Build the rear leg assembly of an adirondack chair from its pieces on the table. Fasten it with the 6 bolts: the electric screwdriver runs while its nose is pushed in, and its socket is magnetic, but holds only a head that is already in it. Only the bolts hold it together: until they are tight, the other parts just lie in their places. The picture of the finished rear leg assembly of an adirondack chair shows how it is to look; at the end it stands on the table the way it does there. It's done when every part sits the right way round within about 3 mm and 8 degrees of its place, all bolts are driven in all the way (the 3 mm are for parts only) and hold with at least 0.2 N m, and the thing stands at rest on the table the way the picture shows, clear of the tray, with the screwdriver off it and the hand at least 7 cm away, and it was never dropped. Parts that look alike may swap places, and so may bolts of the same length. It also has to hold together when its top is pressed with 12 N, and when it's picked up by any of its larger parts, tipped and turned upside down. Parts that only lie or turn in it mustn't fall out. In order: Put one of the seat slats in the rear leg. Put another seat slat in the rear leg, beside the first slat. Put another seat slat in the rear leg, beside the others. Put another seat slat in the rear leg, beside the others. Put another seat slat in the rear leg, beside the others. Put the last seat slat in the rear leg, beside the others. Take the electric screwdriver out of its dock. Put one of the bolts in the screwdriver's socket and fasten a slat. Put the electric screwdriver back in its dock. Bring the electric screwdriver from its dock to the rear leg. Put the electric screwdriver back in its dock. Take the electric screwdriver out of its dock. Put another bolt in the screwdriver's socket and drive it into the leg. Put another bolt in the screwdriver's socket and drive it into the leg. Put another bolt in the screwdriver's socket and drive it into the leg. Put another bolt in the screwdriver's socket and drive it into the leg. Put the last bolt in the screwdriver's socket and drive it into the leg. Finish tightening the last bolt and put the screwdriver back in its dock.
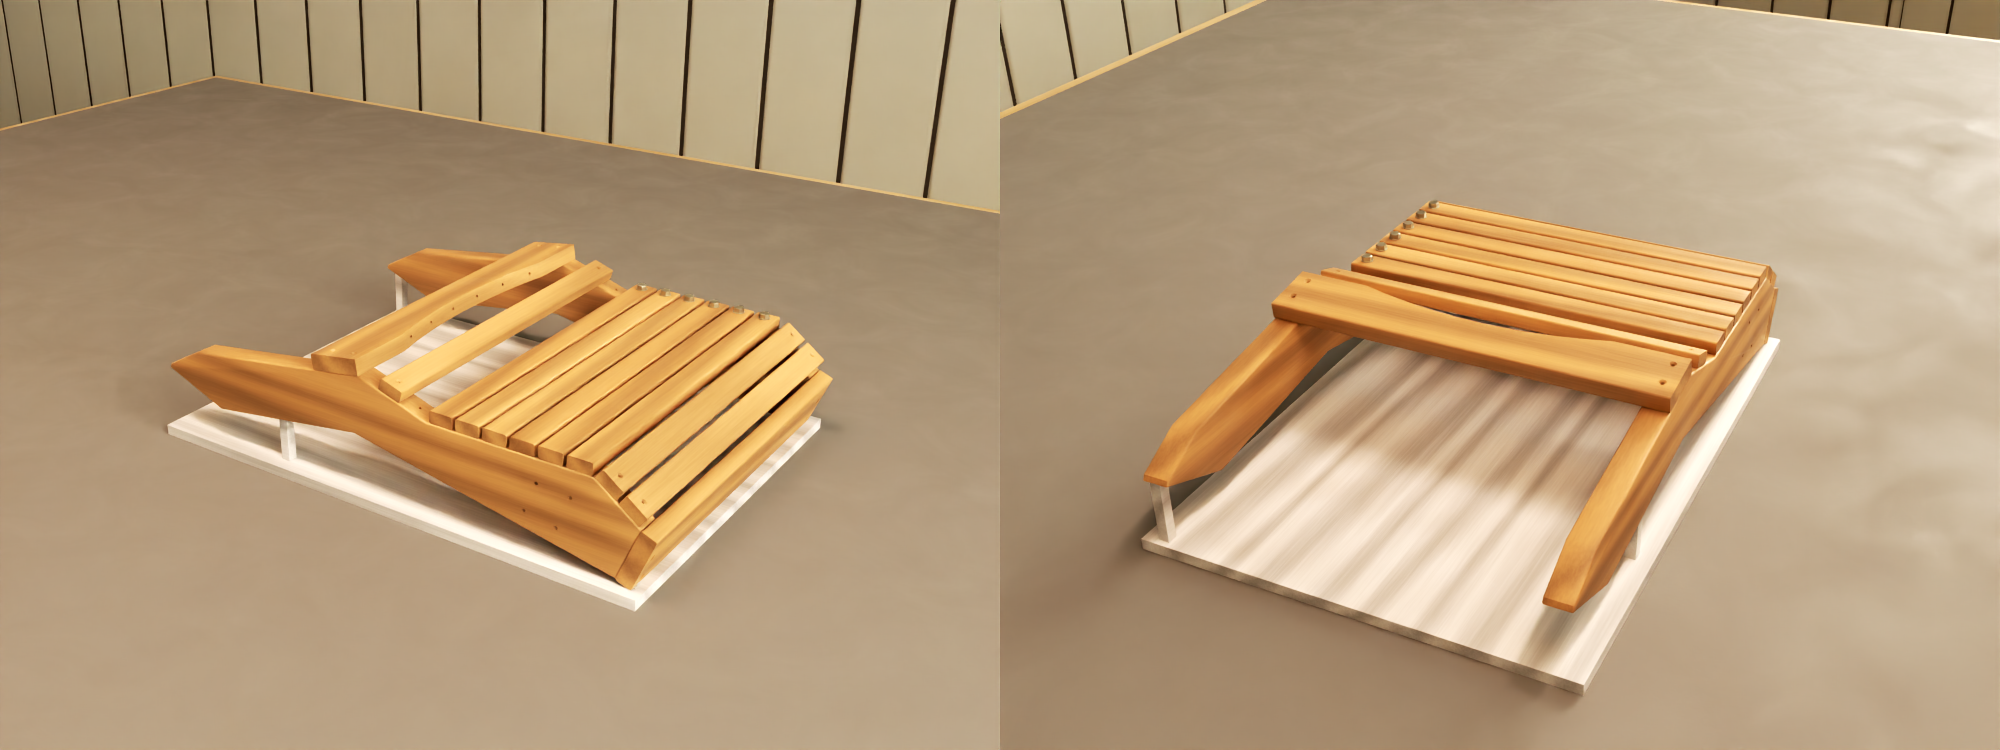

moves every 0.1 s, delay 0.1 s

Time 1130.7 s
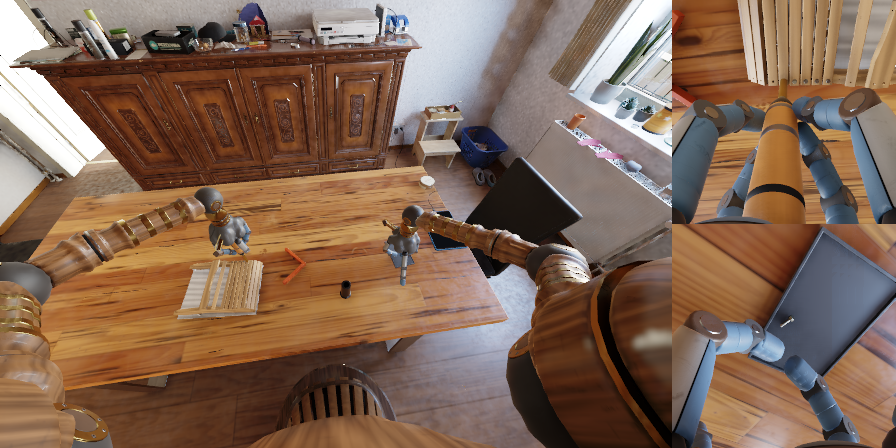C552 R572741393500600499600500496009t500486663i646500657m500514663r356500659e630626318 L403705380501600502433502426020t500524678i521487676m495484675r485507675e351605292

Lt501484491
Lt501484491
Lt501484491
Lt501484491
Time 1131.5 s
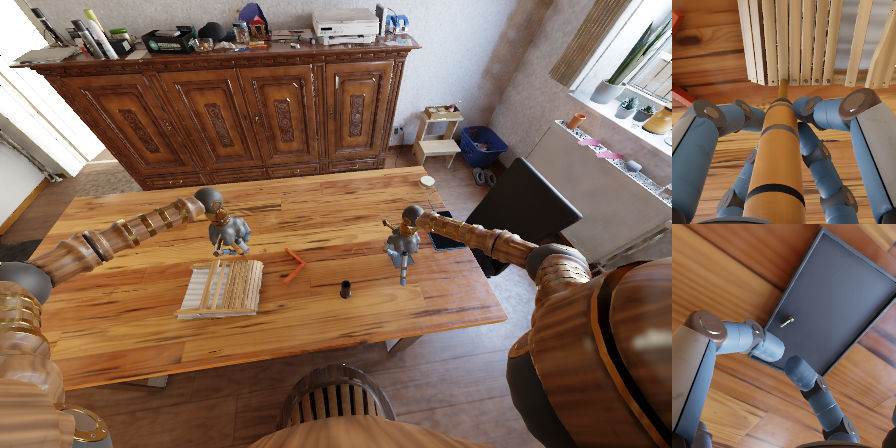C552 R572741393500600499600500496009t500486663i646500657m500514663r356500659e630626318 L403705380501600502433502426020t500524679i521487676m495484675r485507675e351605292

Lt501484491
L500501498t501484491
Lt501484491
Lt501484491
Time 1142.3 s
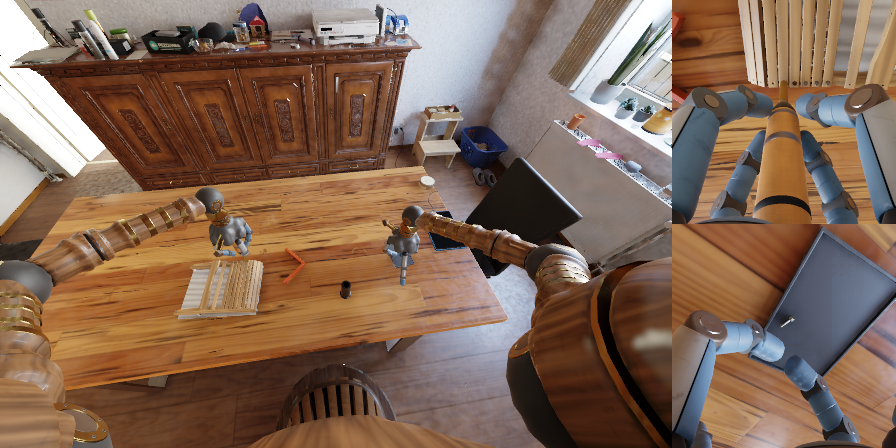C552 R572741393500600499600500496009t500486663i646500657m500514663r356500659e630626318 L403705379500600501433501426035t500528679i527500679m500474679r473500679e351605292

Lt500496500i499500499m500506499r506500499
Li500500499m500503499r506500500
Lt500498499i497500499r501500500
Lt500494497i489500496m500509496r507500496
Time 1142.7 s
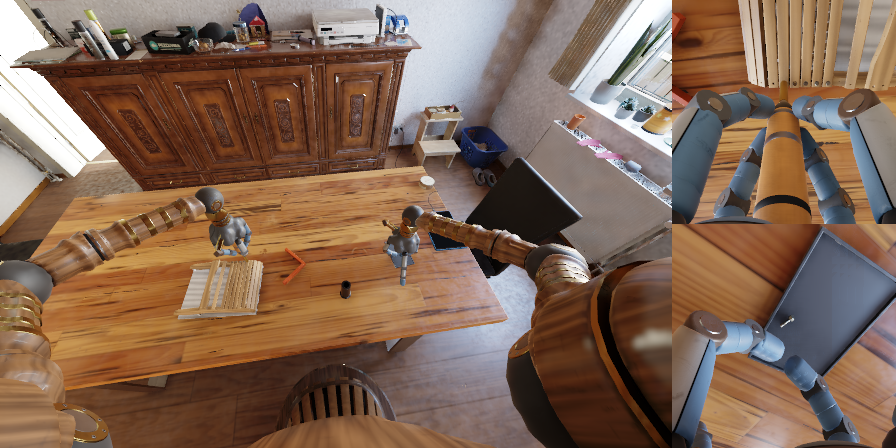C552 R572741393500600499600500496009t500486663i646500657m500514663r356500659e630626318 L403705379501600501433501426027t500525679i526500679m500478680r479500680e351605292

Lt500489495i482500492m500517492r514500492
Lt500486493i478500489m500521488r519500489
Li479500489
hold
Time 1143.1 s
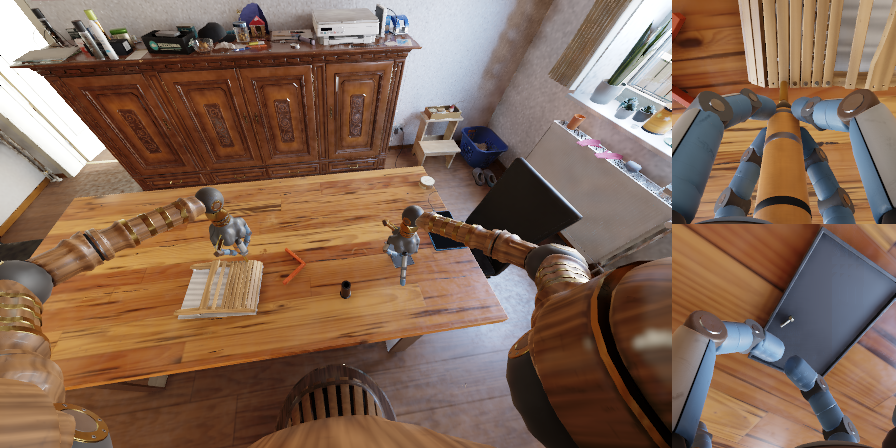C552 R572741393500600499600500496009t500486663i646500657m500514663r356500659e630626318 L403705379501600501433501426025t500523679i524500679m500479679r479500679e351605292

hold
hold
L499504499
L500513499m501520489
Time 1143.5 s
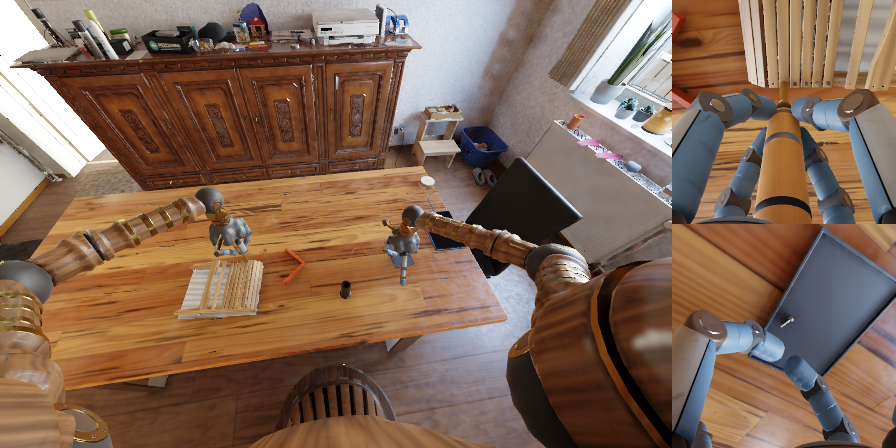C552 R572741393500600499600500496009t500486663i646500657m500514663r356500659e630626318 L403705379501600501433501426024t500523679i524500679m500479679r480500679e351605292

L500518499
L499516498m502519489
L499513498
L501504497e501499503
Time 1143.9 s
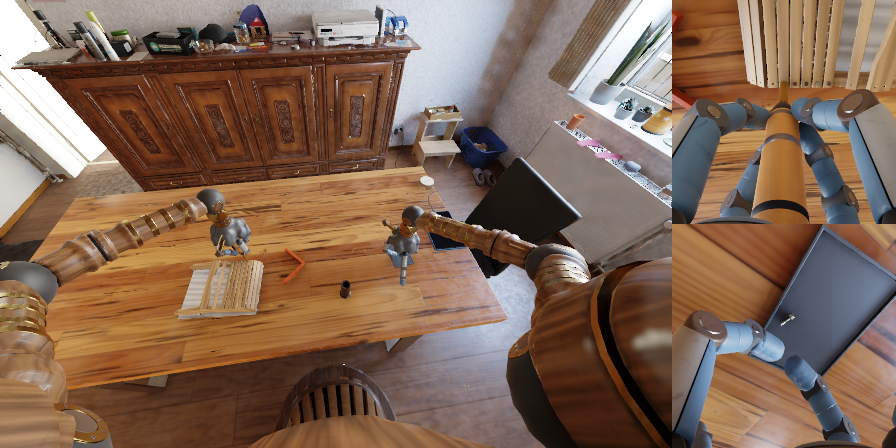C552 R572741394500600500600500496009t500486663i646500657m500514663r356500659e629626319 L402707381500600502434501425019t500523679i520487677m489484677r483509676e352606294

L502496497
L503495497r512489493
Li483515491m510513492r512492493
Li483514491
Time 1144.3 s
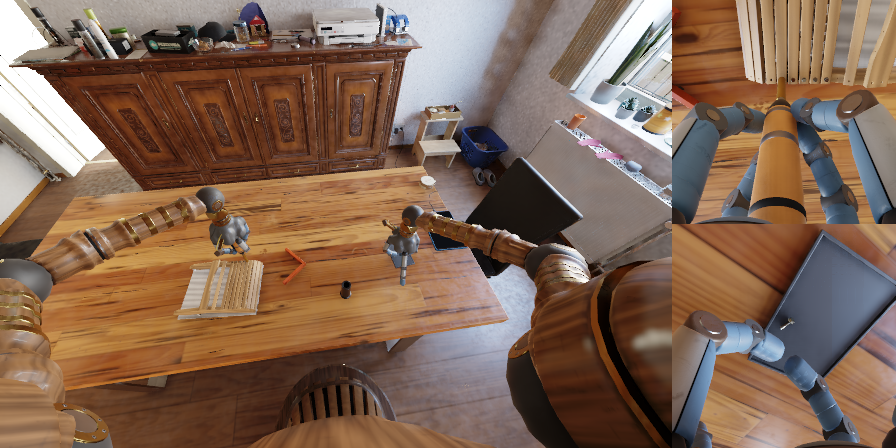C553 R573741393501600499600499496009t500486663i646500657m500514663r356500659e630626317 L403705380499600502433501425017t500522679i520485677m490486675r485509676e352604292

Li483513491m509513492
hold
Lm508513492r512493493
Li483512491
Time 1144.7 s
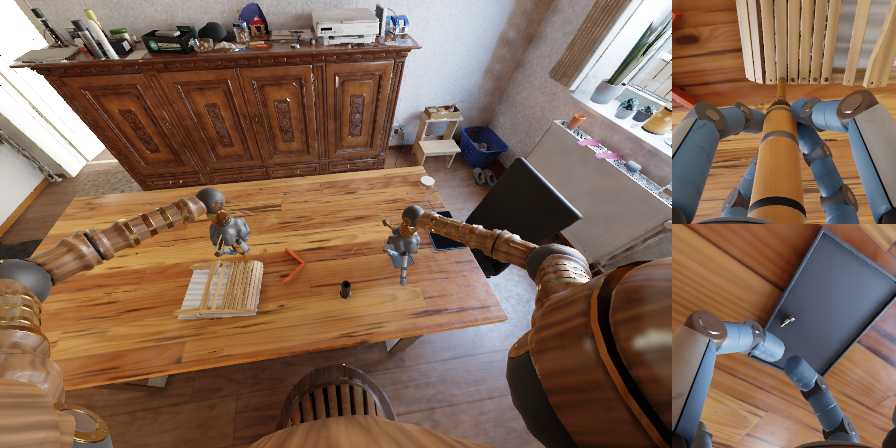C552 R573741393500600499600500496009t500486663i646500657m500514663r356500659e630626317 L403705380499600503433501426017t500522679i520485677m490486676r485509676e351604293

hold
Lr511494494
Li482511491m507513493
hold
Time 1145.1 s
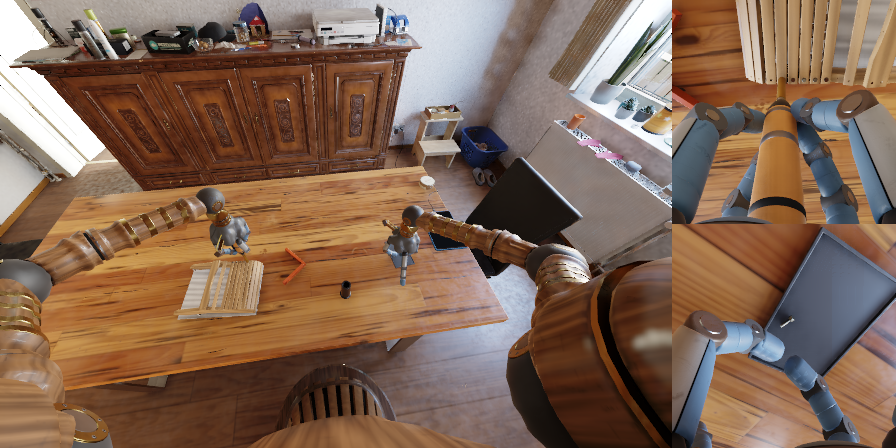C552 R573741393500600499600500496009t500486663i646500657m500514663r356500659e630626317 L403705380499600502433501426017t500522679i520485677m490486675r485509676e352604292

hold
Li482510490m507513492r511495493
hold
hold
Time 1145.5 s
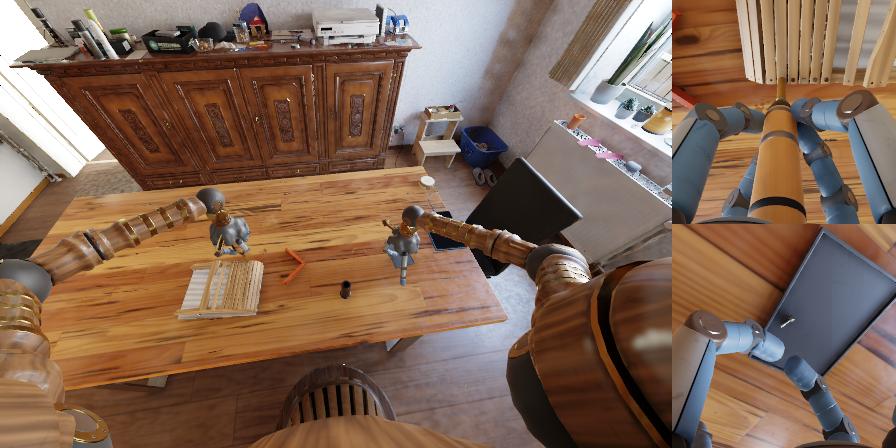C552 R573741393500600499600500496009t500486663i646500657m500514663r356500659e630626317 L403705380499600502433501426017t500522679i520484677m489486676r485509676e352604292

Lt501488494i483509491
Lt501488494r511495494
Lt501488494i482509490m506513492r511496494
Lt501489494
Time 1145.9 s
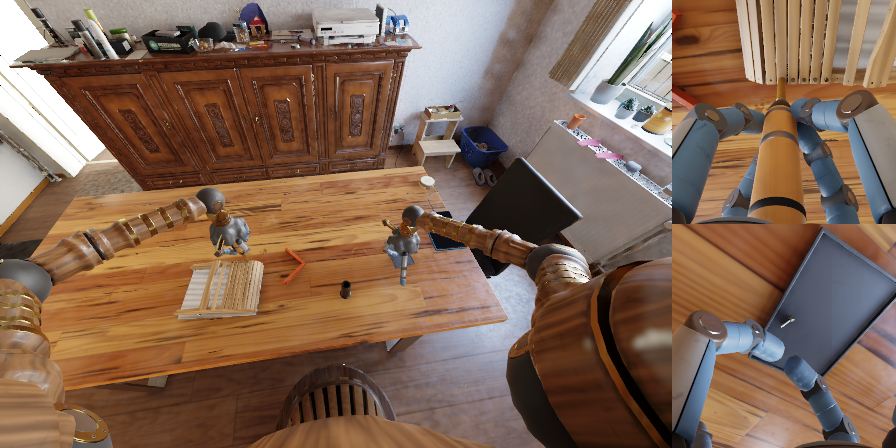C552 R573741393500600499600500496009t500486663i646500657m500514663r356500659e630626317 L403705380499600502433501426017t500522679i520484677m489486676r485509676e352604292

Lt501489494
Lt501489493i482509490
Lt501489493i482508490
Lt501489494r511496494
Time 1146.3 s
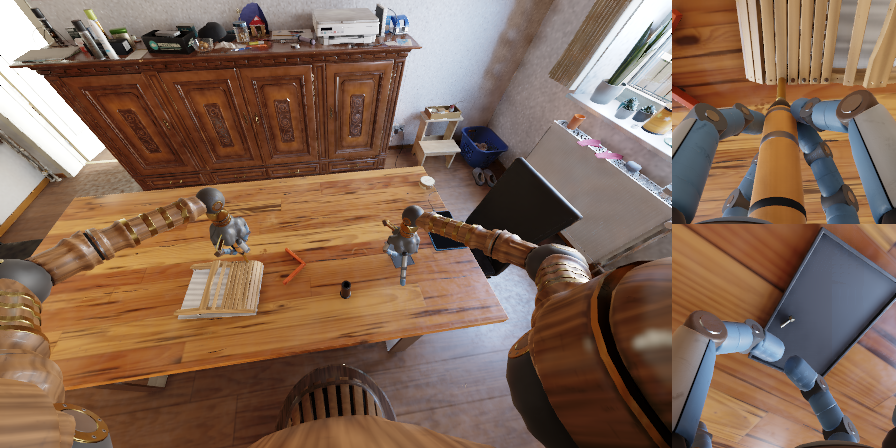C552 R573741393500600499600500496009t500486663i646500657m500514663r356500659e630626317 L403705380499600502433501426017t500522679i519484677m489486675r485510676e352604293

Lt501489494
Lt501489494
Lt501489494m506513492
Lt501489494
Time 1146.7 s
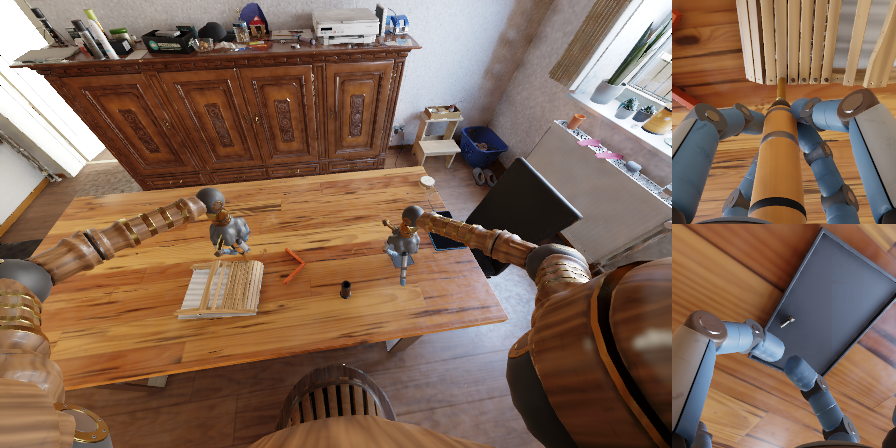C552 R573741393500600499600500496009t500486663i646500657m500514663r356500659e630626317 L403705380499600502433501426017t500522678i519484676m489486675r485510676e352604293

Lt501489494i483507490r511497494
Lt501489494
Lt501489494
Lt501489494m506513493
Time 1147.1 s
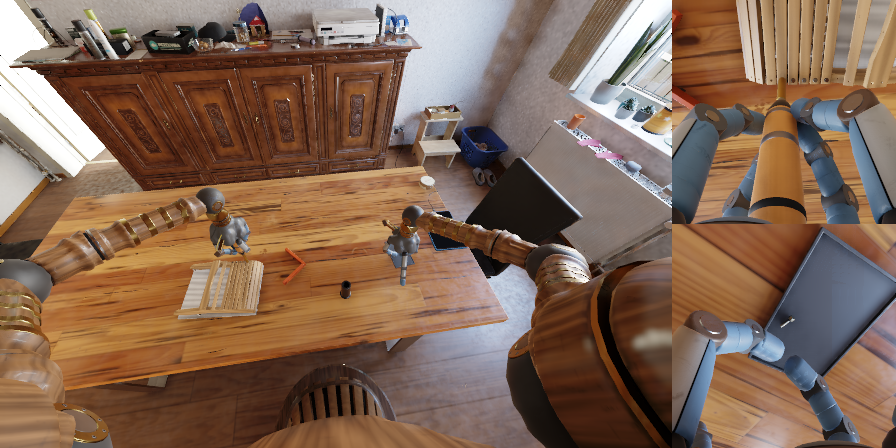C552 R573741393500600499600500496009t500486663i646500657m500514663r356500659e630626317 L403705380499600502433501426016t500522678i519484676m488486675r485510676e352604293

Lt501489495
Lt501489495
Lt501489494m505513492
Lt502489494
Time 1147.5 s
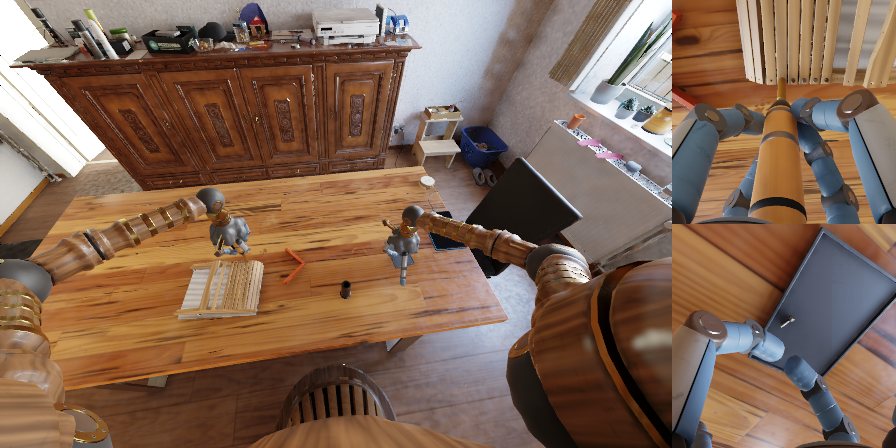C552 R573741393500600499600500496009t500486663i646500657m500514663r356500659e630626317 L403705380499600502433501426016t500522679i519484676m488487676r485510676e352604293

Lt502489494i483507491
Lt502489494
Lt502489494
Lt502489494
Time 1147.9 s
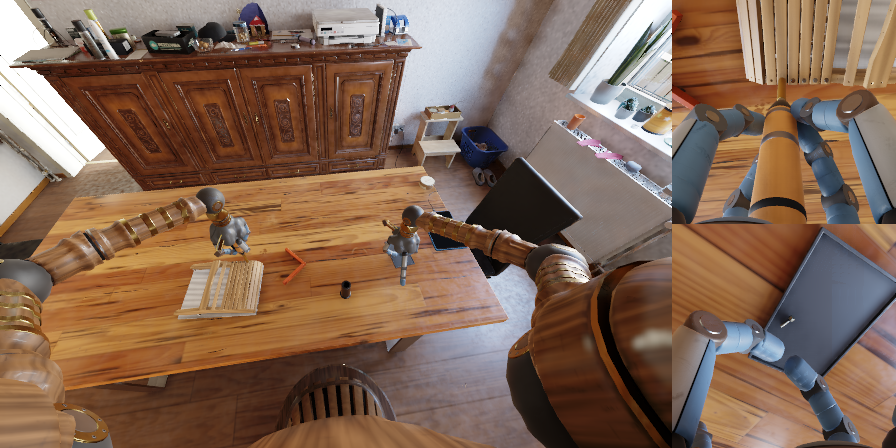C552 R573741393500600499600500496009t500486663i646500657m500514663r356500659e630626317 L403705380499600502433501426016t500522679i519483676m488487675r485510676e352604293

Lt502489494r511497494
Lt502489494
Lt502489494
Lt502489494
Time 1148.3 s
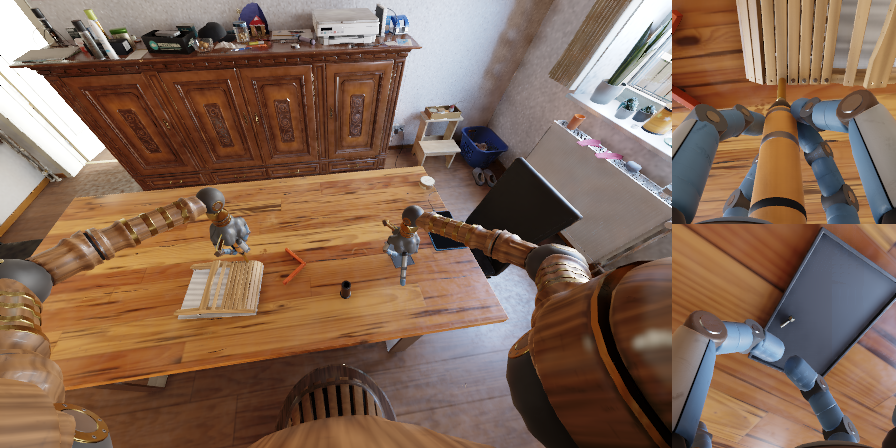C552 R573741393500600499600500496009t500486663i646500657m500514663r356500659e630626317 L403705380499600502433501426016t500522679i519483676m488487675r485510676e352604293

Lt502489494
Lt502489494
Lt502489494
Lt502489494
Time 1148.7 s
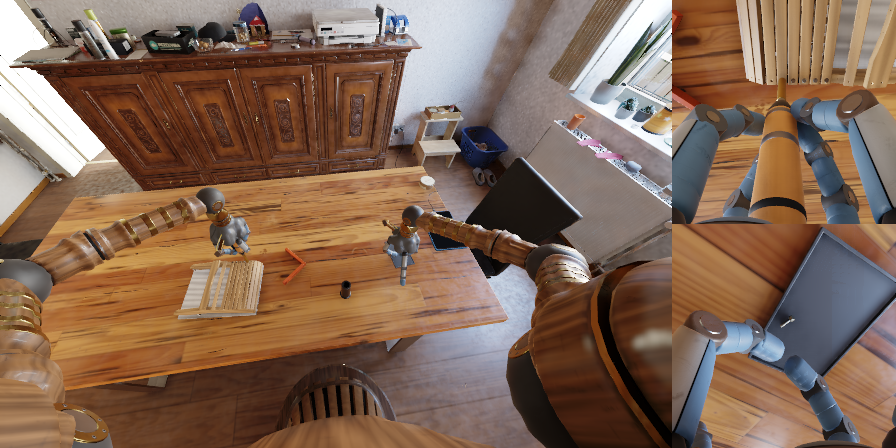C552 R573741393500600499600500496009t500486663i646500657m500514663r356500659e630626317 L403705380499600502433501426016t500522679i519483676m488487675r485510676e352604293

Lt502489494
Lt502489494
Lt502489494
Lt502489494
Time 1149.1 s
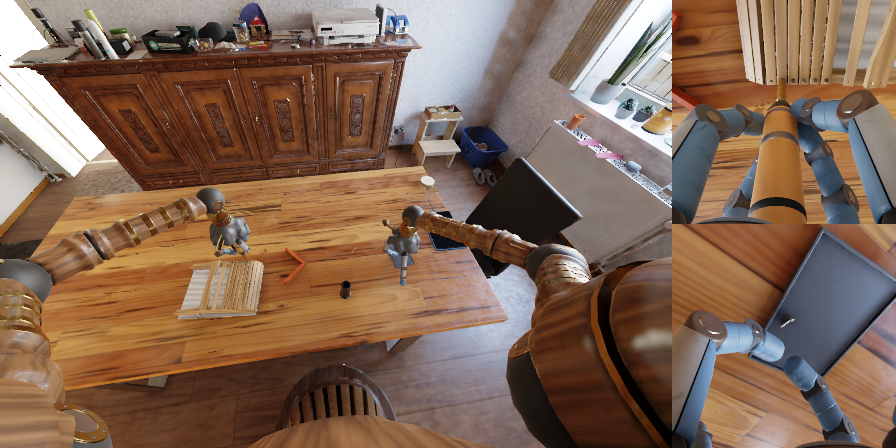C552 R573741393500600499600500496009t500486663i646500657m500514663r356500659e630626317 L403705380499600502433501426016t500522679i519483676m488487675r485510676e352604293

Lt502489494
Lt502489494
Lt502489494r510498494
Lt502489494
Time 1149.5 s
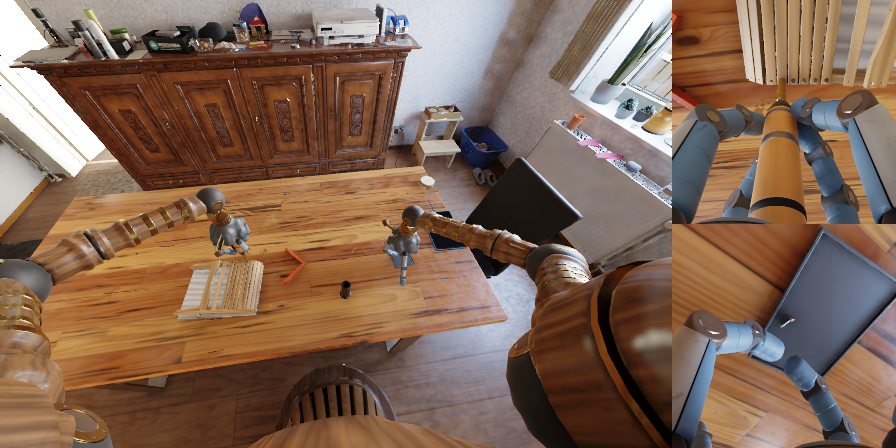C552 R573741393500600499600500496009t500486663i646500657m500514663r356500659e630626317 L403705380499600502433501426016t500522679i519483676m488487675r485510676e352604293

Lt502489494m505513492
Lt502489494i484507491
Lt502489494
Lt502489494
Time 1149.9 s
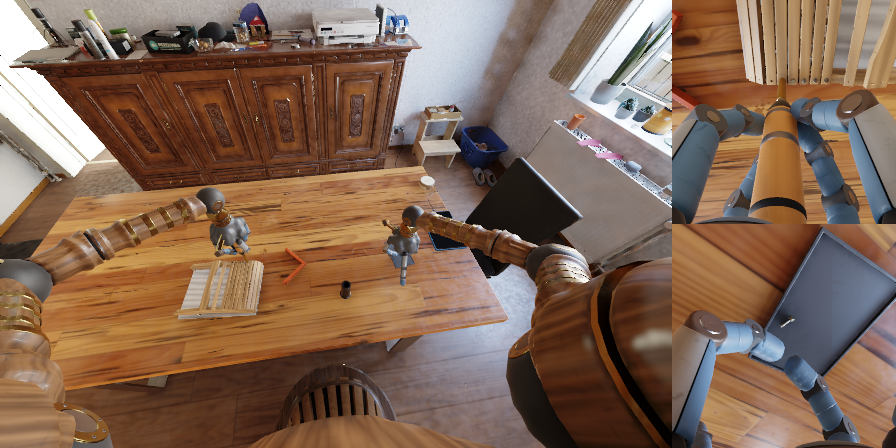C552 R573741393500600499600500496009t500486663i646500657m500514663r356500659e630626317 L403705380499600502433501426016t500522679i518483676m488487675r485511676e352604293

Lt502489494
Lt502489494
Lt502489494
Lt502489494
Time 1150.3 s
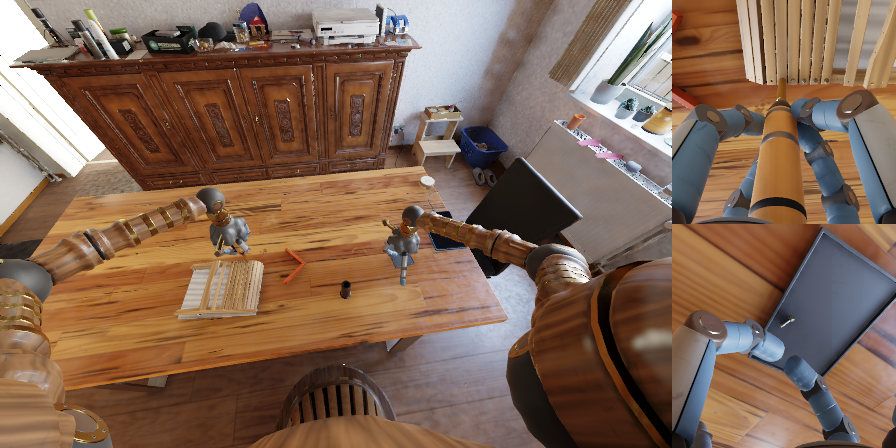C552 R573741393500600499600500496009t500486663i646500657m500514663r356500659e630626317 L403705380499600502433501426016t500522679i518483676m488487675r485511676e352604293

Lt502489494
Lt502489494
Lt502489494
Lt502489494
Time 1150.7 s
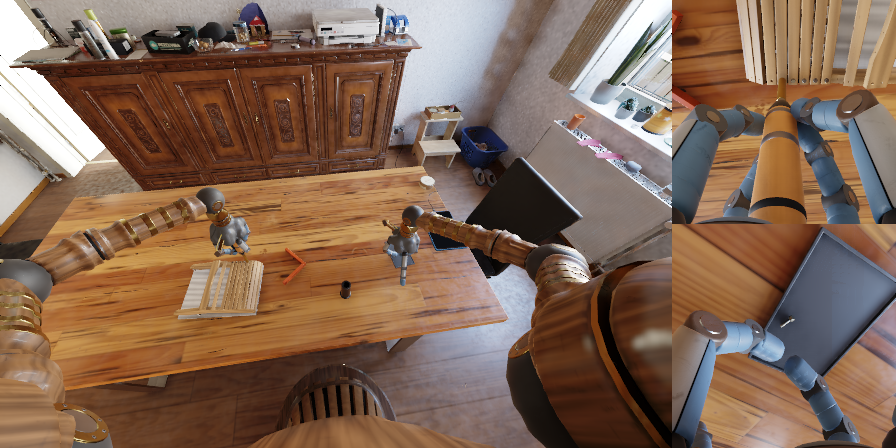C552 R573741393500600499600500496009t500486663i646500657m500514663r356500659e630626317 L403705380499600502433501426016t500522679i518483676m488487675r485511676e352604293

Lt502489494
Lt502489494
Lt502489494
Lt502489494
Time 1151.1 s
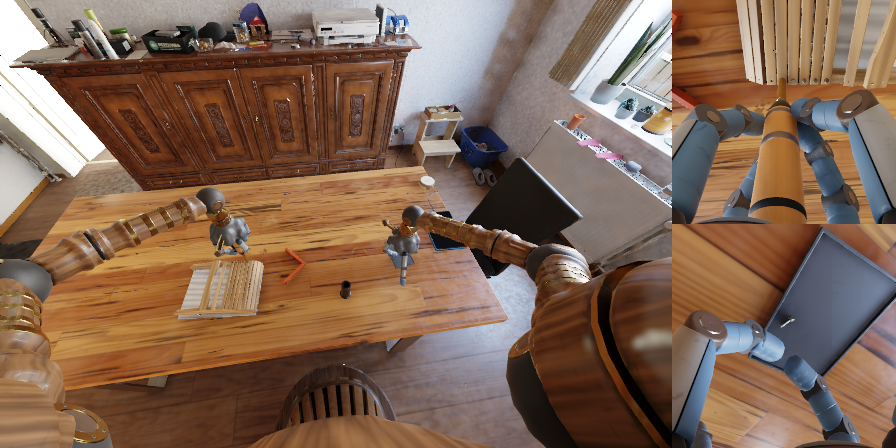C552 R573741393500600499600500496009t500486663i646500657m500514663r356500659e630626317 L403705380499600502433501426016t500522679i518483676m488487675r485511676e352604293

Lt502489494
Lt502489494
Lt502489494
Lt502489494
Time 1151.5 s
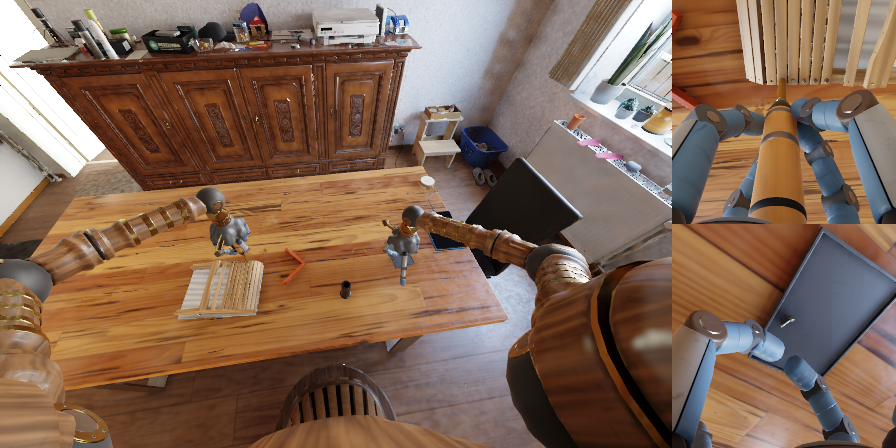C552 R573741393500600499600500496009t500486663i646500657m500514663r356500659e630626317 L403705380499600502433501426016t500522679i518483676m488487675r485511676e352604293

Lt502489494
Lt502489494
Lt502489494
Lt502489494
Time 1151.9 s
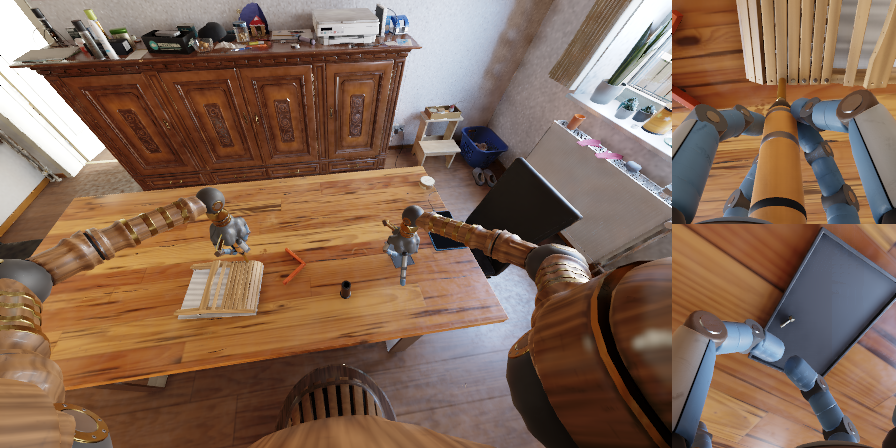C552 R573741393500600499600500496009t500486663i646500657m500514663r356500659e630626317 L403705380499600502433501426016t500522679i518483676m488487675r485511676e352604293

Lt502489494
Lt502489494
Lt502489494
Lt502489494
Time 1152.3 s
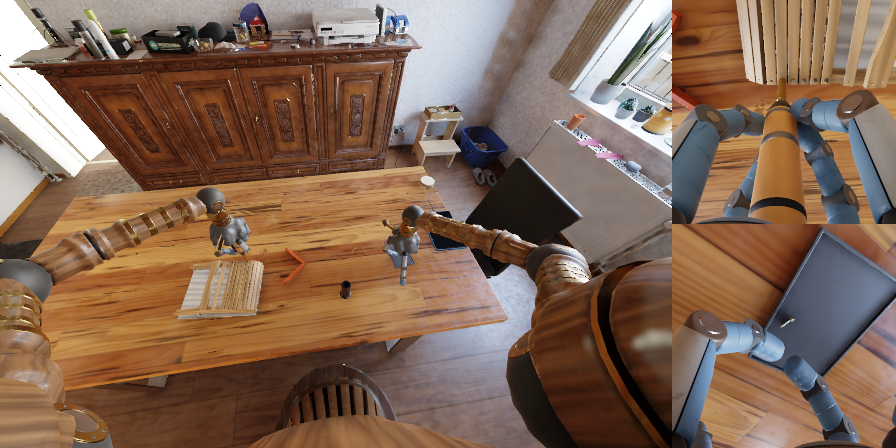C552 R573741393500600499600500496009t500486663i646500657m500514663r356500659e630626317 L403705380499600502433501426016t500522679i518483676m488487675r485511676e352604293

Lt502489494
Lt502489494
Lt502489494
Lt502489494
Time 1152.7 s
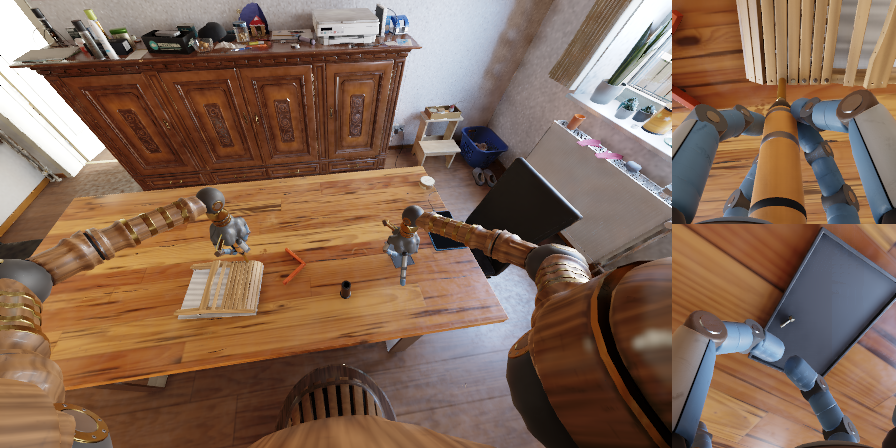C552 R573741393500600499600500496009t500486663i646500657m500514663r356500659e630626317 L403705380499600502433501426016t500522679i518483676m488487675r485511676e352604293

Lt502489494
Lt502489494
Lt502489494m505513492
Lt502489494
